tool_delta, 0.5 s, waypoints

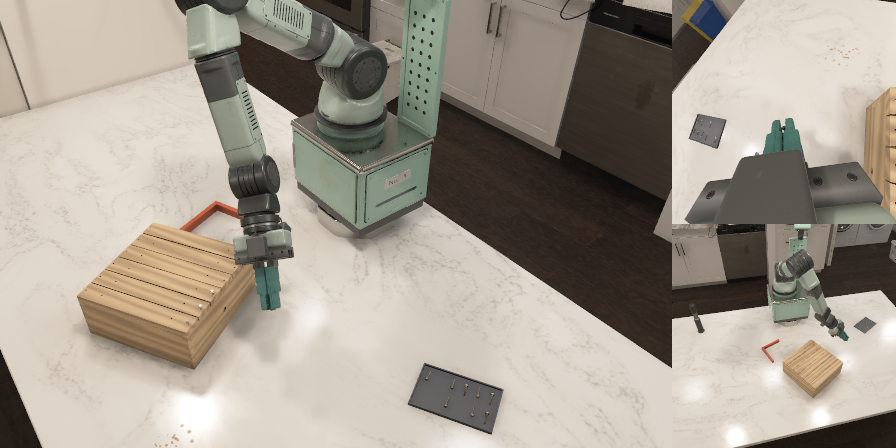R -116 769 749, 14 71 -69, -97 23 4, 6. Camera 913, 0 62 78, 100 0 0

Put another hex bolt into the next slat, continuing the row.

R467571446493540486494
